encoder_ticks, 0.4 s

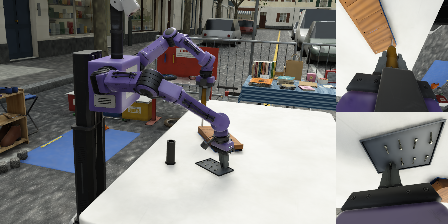R joints 104 33 43 70 111 53 140, 633 -253 779, 17 16 -97, -73 69 -1, 4. L joints 136 30 45 101 -28 -83 -29, 498 151 974, 0 0 -100, -98 19 1, 29. Torso joints 692. Base. Camera 610 -1597 1392, -17 95 -28, 98 19 3
3226,2419,2532,2845,3312,2651,3638,4,3599,2387,2559,3194,1725,1107,1714,29,692,0,0,2048

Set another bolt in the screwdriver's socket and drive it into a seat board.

3229,2421,2528,2849,3310,2655,3643,14,3598,2387,2558,3195,1723,1110,1715,0,692,0,0,2048
